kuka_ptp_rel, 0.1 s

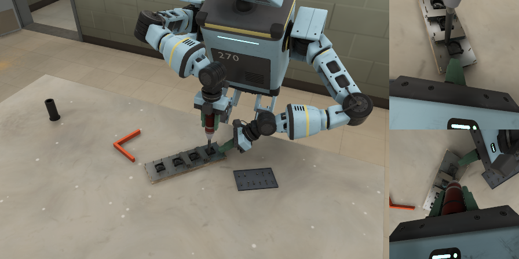R joints 134 7 -109 89 -73 75 -104, 484 18 172, 1 -1 -100, -2 100 -1, 37. L joints 84 48 -89 118 -126 31 6, 442 57 30, 27 -70 -66, -93 -36 -1, 0. Torso joints 399. Base. Camera 1352 357 921, -70 -32 -64, -42 91 0

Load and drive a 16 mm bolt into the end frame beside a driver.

R: GRIP(26.7)
